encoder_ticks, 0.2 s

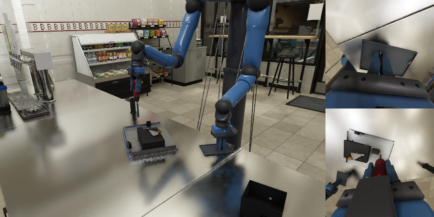R joints -5 23 93 0 -106 5, 593 -175 279, 17 2 -99, 0 -100 -2, 36. L joints 8 -4 80 0 -76 -128, 388 261 15, -1 0 -100, 86 -50 -1, 10. Torso joints 811. Base. Camera 1234 821 597, -60 -72 -35, -76 65 -3
1997,2308,3101,2051,843,2102,36,2142,2003,2958,2047,1182,587,10,811,0,0,2048

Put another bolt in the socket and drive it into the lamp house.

1996,2309,3104,2051,840,2102,0,2142,2002,2958,2047,1184,587,0,811,0,0,2048
